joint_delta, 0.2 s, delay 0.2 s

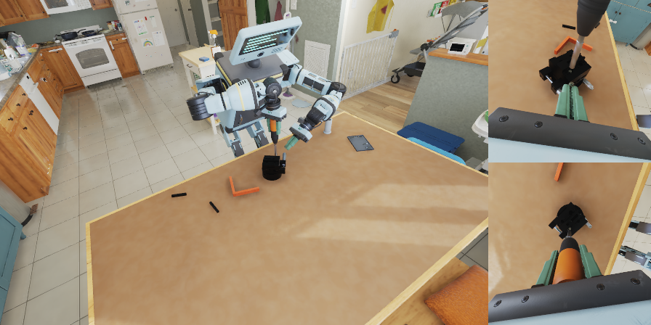R joints 135 34 -89 104 106 -95 143, 479 -128 1021, 1 3 -100, -95 -31 -1, 36. L joints 99 32 -81 103 99 -42 147, 480 -49 890, -2 -82 -57, -100 2 0, 3. Torso joints 376. Base. Camera 1266 -673 1617, -70 33 -63, 50 86 -11

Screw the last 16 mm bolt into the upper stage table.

R474550555508518536214490 L504501501503499499504497 T497
